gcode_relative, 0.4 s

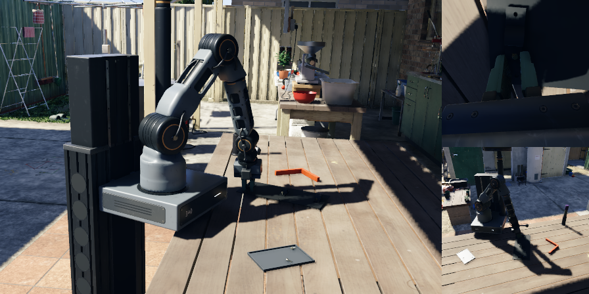R 182 360 26, -5 26 -96, 96 27 3, 16. Base. Camera 817 -1078 571, -45 86 -25, 88 47 3

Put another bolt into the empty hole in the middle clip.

G91 G1 X4.3 Y-1.1 Z36.2 A3.1 B-0.2 C-2.7 S24.0
